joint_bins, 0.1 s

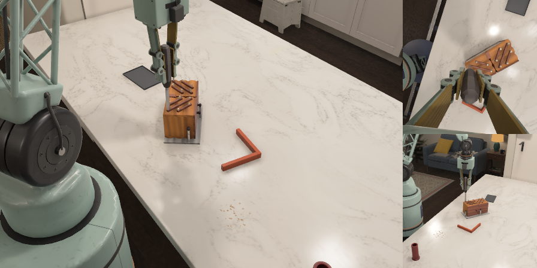R joints 11 16 138 3 25 101, 499 -82 249, 3 2 -100, 90 -43 2, 28. Torso joints 111. Base. Camera -384 -426 822, 73 20 -65, 26 -97 0

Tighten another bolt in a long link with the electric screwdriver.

128 128 128 128 128 128 0 128 128 128 128
